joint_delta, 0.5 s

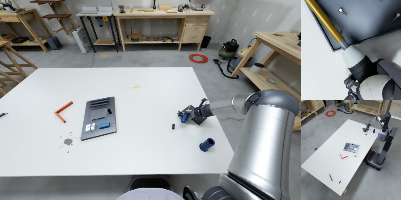R joints 117 34 1 88 -135 40 -119, 529 -203 810, 53 82 -21, -27 -7 -96, 0, tips 14 55 98, 17 60 105, 4 31 101, -11 44 100. Torso joints 736. Base. Head 0 50. Camera 128 -2 1405, 65 0 -76, 0 -100 0

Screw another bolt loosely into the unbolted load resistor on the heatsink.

R558496473550495495507500t501511493i500493499m500498499r500499500 B500500500
